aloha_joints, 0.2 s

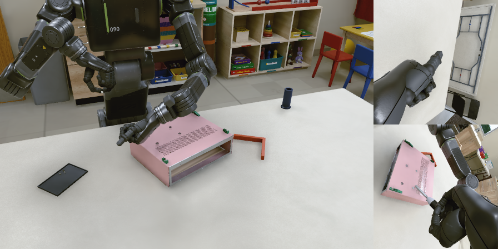R joints 42 36 -26 120 75 -95 -36, 399 -138 322, 24 -4 -97, 4 100 -3, 0, tips 18 39 106, 19 51 108, 7 43 70, -10 41 63, -22 40 57. L joints 49 6 -45 60 95 -65 65, 504 -124 257, -46 -89 6, -54 33 78, 0, tips 65 -95 80, 22 -41 76, 5 -33 69, -11 -31 67, -29 -46 76. Torso joints 393. Base. Camera 1390 -193 792, -81 27 -52, 32 95 0
[0.851, 0.110, -0.782, 1.048, 1.653, -1.132, 1.142, 0.00, 0.065, -0.095, 0.080, 0.022, -0.041, 0.076, 0.005, -0.033, 0.069, -0.011, -0.031, 0.067, -0.029, -0.046, 0.076, 0.735, 0.629, -0.449, 2.096, 1.316, -1.655, -0.626, 0.00, 0.018, 0.039, 0.106, 0.019, 0.051, 0.108, 0.007, 0.043, 0.070, -0.010, 0.041, 0.063, -0.022, 0.040, 0.057, 0.393, 0.000, 0.000, 0.000]

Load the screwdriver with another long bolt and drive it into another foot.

[0.816, 0.106, -0.727, 1.010, 1.652, -1.027, 1.169, 0.00, 0.064, -0.096, 0.080, 0.022, -0.041, 0.073, 0.005, -0.035, 0.064, -0.011, -0.033, 0.065, -0.029, -0.046, 0.075, 0.562, 0.728, -0.375, 2.214, 1.299, -1.571, -0.628, 0.00, 0.017, 0.040, 0.105, 0.019, 0.050, 0.107, 0.006, 0.044, 0.069, -0.010, 0.041, 0.063, -0.021, 0.040, 0.057, 0.393, 0.000, 0.000, 0.000]
